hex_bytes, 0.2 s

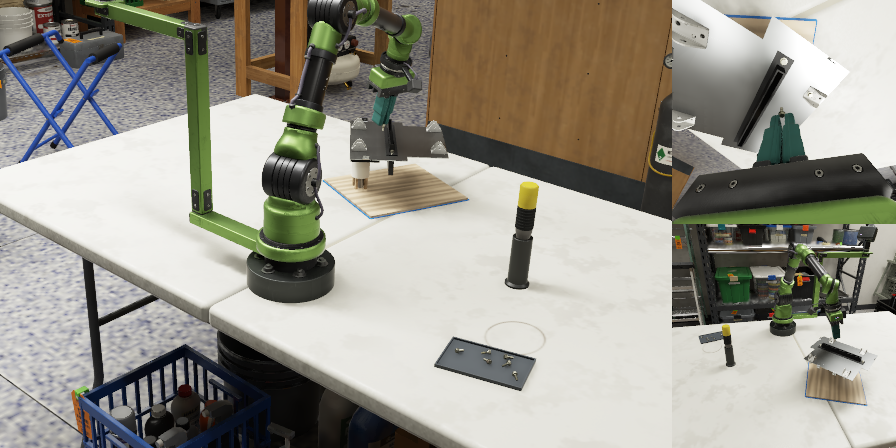R 121 663 1966, -18 97 19, -77 -2 -63, 6. Camera 1618, 1 43 90, 100 -3 0

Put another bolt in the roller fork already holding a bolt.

7B58DB7F973F8075AEFEA
